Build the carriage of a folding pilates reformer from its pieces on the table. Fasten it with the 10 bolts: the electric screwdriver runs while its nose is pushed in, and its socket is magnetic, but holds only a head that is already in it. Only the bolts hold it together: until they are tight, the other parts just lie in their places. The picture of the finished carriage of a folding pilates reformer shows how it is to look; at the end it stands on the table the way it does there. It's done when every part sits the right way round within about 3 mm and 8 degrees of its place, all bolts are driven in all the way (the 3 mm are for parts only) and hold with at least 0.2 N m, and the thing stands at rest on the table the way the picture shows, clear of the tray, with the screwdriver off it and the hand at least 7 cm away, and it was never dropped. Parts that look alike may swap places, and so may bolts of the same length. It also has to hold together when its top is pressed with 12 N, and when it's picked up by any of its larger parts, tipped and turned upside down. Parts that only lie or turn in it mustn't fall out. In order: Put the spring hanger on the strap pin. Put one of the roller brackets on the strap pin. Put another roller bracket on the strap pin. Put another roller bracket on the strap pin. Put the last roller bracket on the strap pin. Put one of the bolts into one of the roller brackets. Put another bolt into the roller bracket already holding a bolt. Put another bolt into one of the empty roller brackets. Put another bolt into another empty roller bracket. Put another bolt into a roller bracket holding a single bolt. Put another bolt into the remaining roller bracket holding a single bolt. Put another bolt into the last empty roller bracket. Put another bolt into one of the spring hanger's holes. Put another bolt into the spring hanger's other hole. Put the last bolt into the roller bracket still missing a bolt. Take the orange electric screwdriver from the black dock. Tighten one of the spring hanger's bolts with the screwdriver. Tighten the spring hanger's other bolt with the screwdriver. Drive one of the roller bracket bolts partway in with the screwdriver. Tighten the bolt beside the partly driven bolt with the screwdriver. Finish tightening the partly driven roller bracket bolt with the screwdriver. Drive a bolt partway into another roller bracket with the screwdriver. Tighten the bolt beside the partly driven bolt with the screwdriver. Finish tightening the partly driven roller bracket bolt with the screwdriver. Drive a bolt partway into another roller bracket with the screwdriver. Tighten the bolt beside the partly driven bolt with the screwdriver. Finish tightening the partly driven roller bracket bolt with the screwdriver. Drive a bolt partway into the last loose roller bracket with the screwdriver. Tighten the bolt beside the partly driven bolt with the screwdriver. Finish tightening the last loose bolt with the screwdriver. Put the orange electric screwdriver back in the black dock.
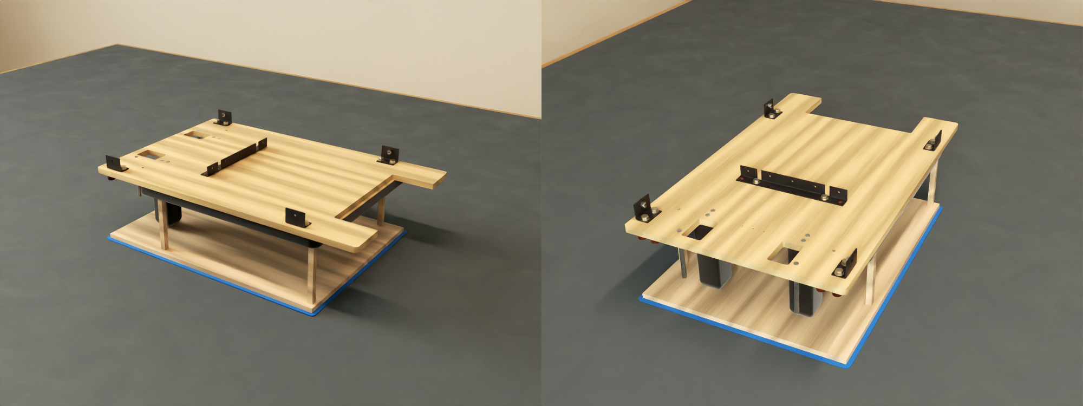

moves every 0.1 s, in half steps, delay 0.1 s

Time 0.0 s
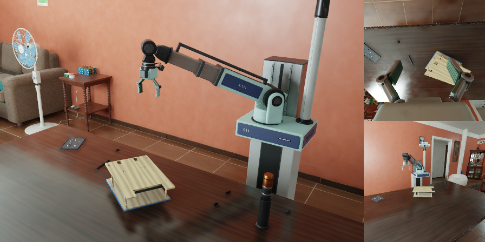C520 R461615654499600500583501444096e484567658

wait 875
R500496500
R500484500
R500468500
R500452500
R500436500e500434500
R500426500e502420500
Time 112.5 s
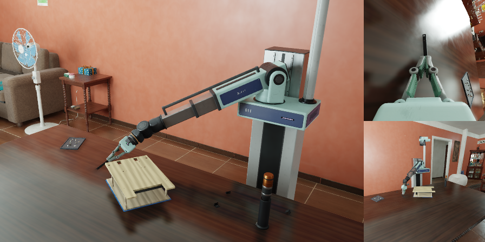C520 R414692634429553454432433528006e478653664

R509492506
R515488509
R520482512
R522480512
R520480512
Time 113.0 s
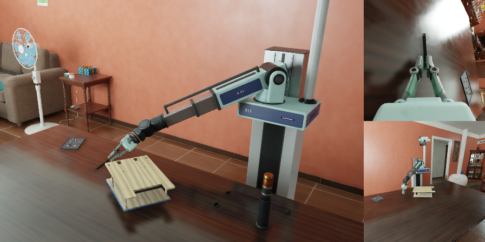C520 R417690636429553454431433528007e481651665

R516484511
R511490508
R505494505
hold
hold
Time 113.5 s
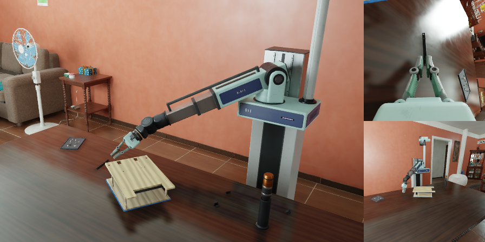C520 R419688637429553454431433528007e483649667

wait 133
R498498500497498493500
R494498501492498486514
R485496501486496475500
R479494502482496466500
R475494501480496455500
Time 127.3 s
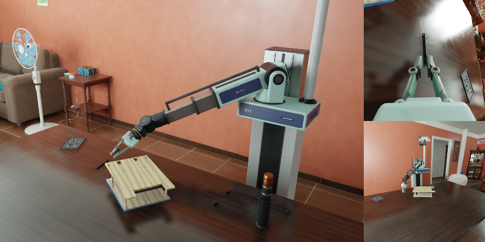C520 R418687637434557450426440530020e477646669

R471494503478496447500
R467494502477498441500
R467496502479498439500
R471498503482498444500
R477500504487500453500
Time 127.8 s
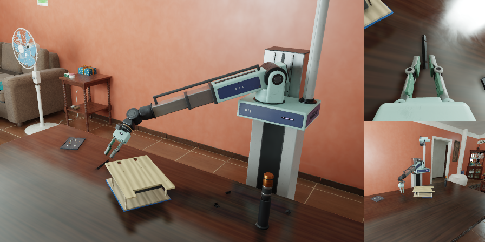C520 R412686637456568441410472535021e462641673

R483500503490500466500
R490502500494500478500
hold
hold
R500500500498500498500
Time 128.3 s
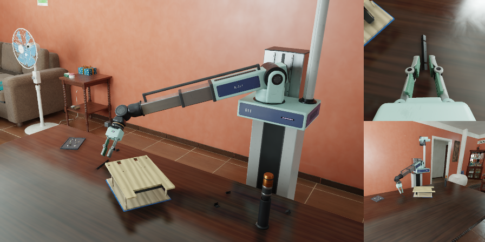C520 R409686637473572436407497536021e449639675

hold
hold
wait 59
R498502500
R498504498
R498506498
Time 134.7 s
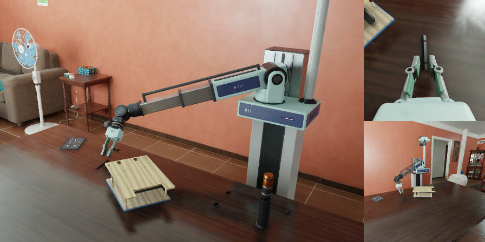C520 R409687637473572436407497536021e449639675

R498510498
R498512498
R498512498
R498512498498498500500
R499514496
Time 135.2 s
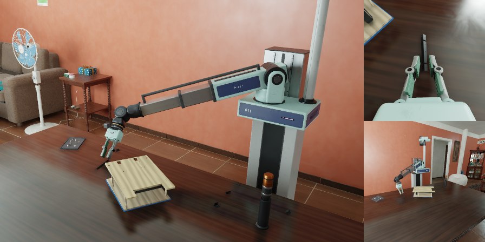C520 R409689637473572436407497536021e448641675

R498514498
R499516496
R498514498
R498512498
R498510498
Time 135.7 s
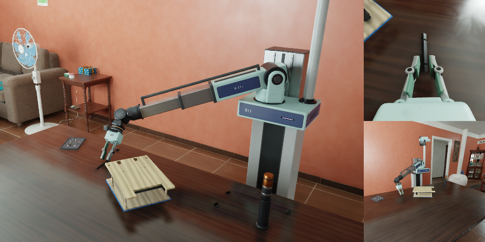C520 R408691636474571435406498535021e448644675

hold
R500506500
R500506500
R500508500
R500508500
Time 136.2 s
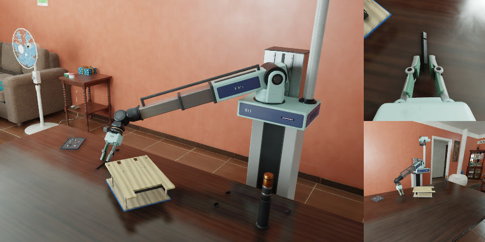C520 R408693636474571435406498535021e448645675

R500500500
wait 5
R500500500500500500479
hold
hold
hold
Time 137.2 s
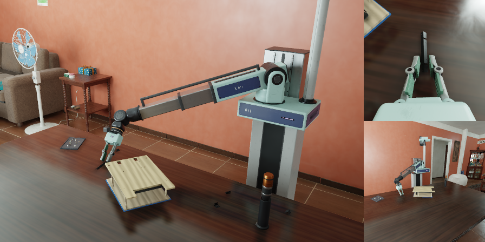C520 R408693636474571435406498535011e448645675

hold
hold
hold
hold
hold
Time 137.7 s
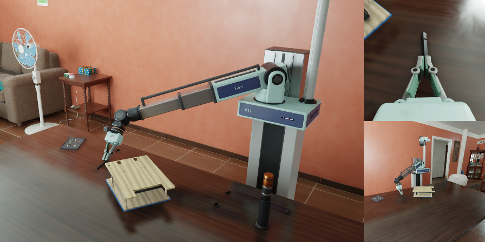C520 R409692636474571435406498535001e448645675

hold
R496504499
R498504500
hold
R500504498
